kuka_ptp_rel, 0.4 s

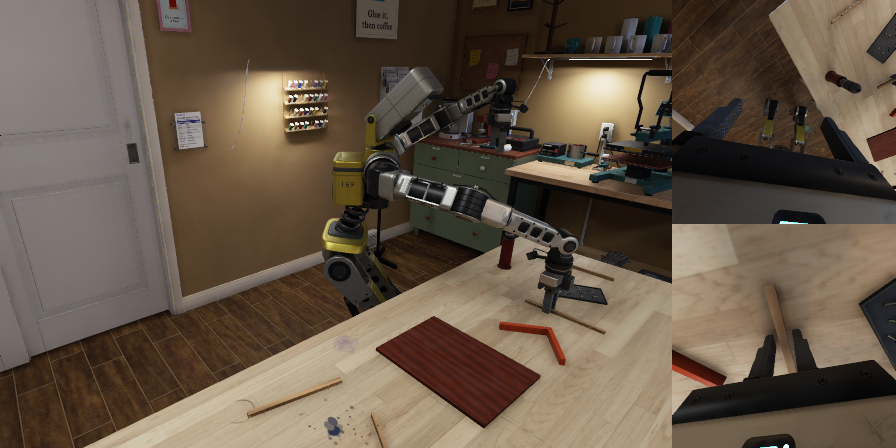R joints 91 41 -119 54 -72 67 -129, 554 -384 13, 0 0 -100, 67 74 0, 25. L joints 119 19 -83 66 -70 115 -127, 471 105 396, 0 0 -100, 0 -100 0, 110. Torso joints 341. Base. Camera 40 -1501 679, -10 93 -36, 99 11 0

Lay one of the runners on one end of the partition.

R: GRIP(0.0)
